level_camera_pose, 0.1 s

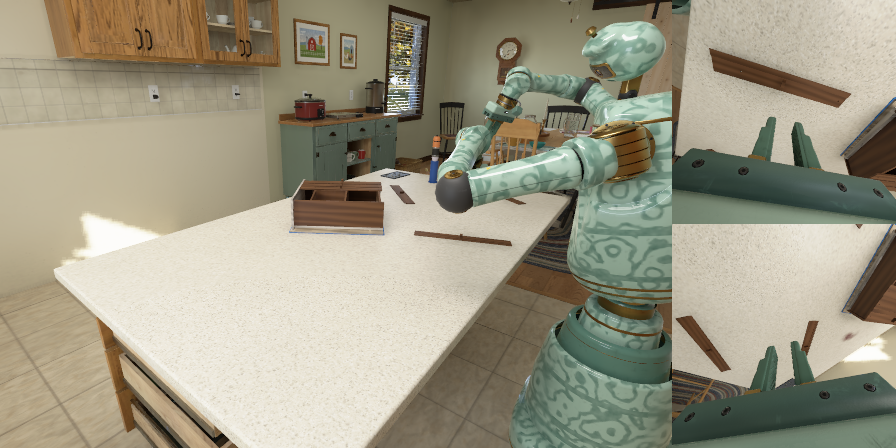R 557 183 1414, -29 93 24, -90 -19 -39, 20. L 399 338 1133, 10 92 39, -97 1 23, 23. Base. Camera 1240, 0 35 94, 100 0 0
R639546603471593524410481461020 L600584533510592539403501523023 B500500500

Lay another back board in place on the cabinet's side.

L603587536513591540405500531023
